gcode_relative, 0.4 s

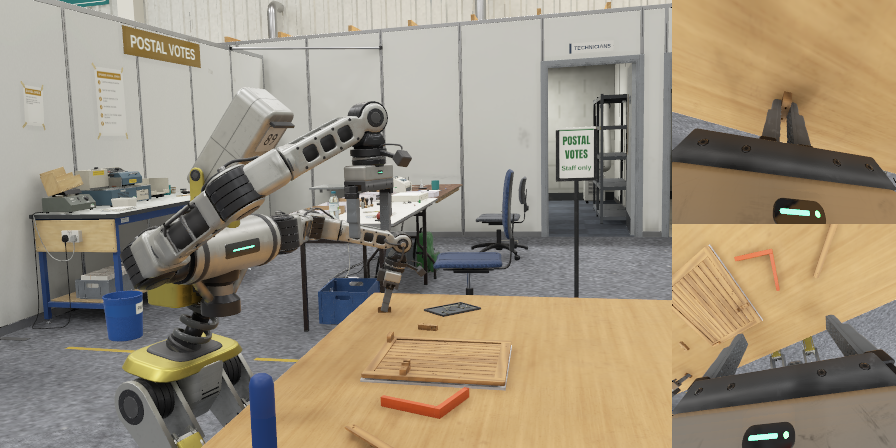R 463 -37 362, 0 0 -100, 0 -100 0, 110. L 102 668 17, -23 -12 -97, 46 -89 0, 10. Base. Camera 1131 -1208 529, -53 84 -12, 85 53 -4

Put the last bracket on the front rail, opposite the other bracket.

T2 G91 G1 X0.3 Y-0.1 Z2.8 A0.0 B0.0 C0.0 S0.0
